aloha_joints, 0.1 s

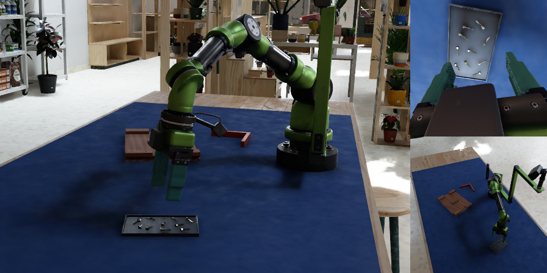R joints -48 57 36 60 -60 77 27, 259 530 77, 14 10 -99, 57 -82 0, 83. Camera -34 1545 434, 20 -95 -23, -98 -21 2
[-0.846, 0.990, 0.624, 1.053, -1.049, 1.338, 0.476, 0.88]

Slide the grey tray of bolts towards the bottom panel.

[-0.855, 1.059, 0.587, 0.876, -1.027, 1.490, 0.422, 0.46]
